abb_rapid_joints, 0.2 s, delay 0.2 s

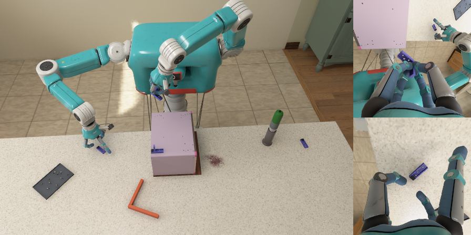R joints 50 83 -49 117 87 -85 87, 397 -380 45, -1 0 -100, 76 -65 0, 31, tips 0 -23 112, 92 0 112, 0 21 111, -96 0 109. L joints 151 27 -117 80 -6 67 14, 369 -83 342, -13 -33 -94, 80 -60 10, 4, tips 0 9 123, 6 0 123, 0 -9 123, -6 0 123. Torso joints 333. Base. Camera 1151 -21 1088, -65 2 -76, 3 100 -1
T_ROB_R: MoveAbsJ [49.8,82.6,-49.1,117.5,86.6,-84.7,86.7], vmax, fine, tool0;
T_ROB_R: g_MoveTo 30.9;
T_ROB_R: Set_thumb [0.0,-23.0,112.0];
T_ROB_R: Set_index [92.3,0.0,112.0];
T_ROB_R: Set_middle [0.0,21.3,111.1];
T_ROB_R: Set_ring [-96.0,0.0,108.7];
T_ROB_L: MoveAbsJ [151.4,27.4,-116.5,79.5,-6.3,66.7,13.6], vmax, fine, tool0;
T_ROB_L: g_MoveTo 4.3;
T_ROB_L: Set_thumb [0.0,8.6,123.2];
T_ROB_L: Set_index [5.6,0.0,122.5];
T_ROB_L: Set_middle [0.0,-9.1,123.5];
T_ROB_L: Set_ring [-5.8,0.0,123.5];
Set_torso [332.8];
Set_base [0.0,0.0,0.0];

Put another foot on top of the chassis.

T_ROB_R: MoveAbsJ [49.0,82.4,-49.4,117.3,86.1,-83.9,86.5], vmax, fine, tool0;
T_ROB_R: g_MoveTo 30.3;
T_ROB_R: Set_thumb [0.0,-21.8,111.7];
T_ROB_R: Set_index [96.0,0.0,108.2];
T_ROB_R: Set_middle [0.0,21.7,111.2];
T_ROB_R: Set_ring [-96.2,0.0,109.0];
T_ROB_L: MoveAbsJ [154.7,18.6,-118.7,82.2,-10.0,64.2,40.3], vmax, fine, tool0;
T_ROB_L: g_MoveTo 0.0;
T_ROB_L: Set_thumb [-1.0,-8.4,112.2];
T_ROB_L: Set_index [-13.4,2.0,109.5];
T_ROB_L: Set_middle [-2.0,14.8,107.5];
T_ROB_L: Set_ring [18.1,2.0,106.1];
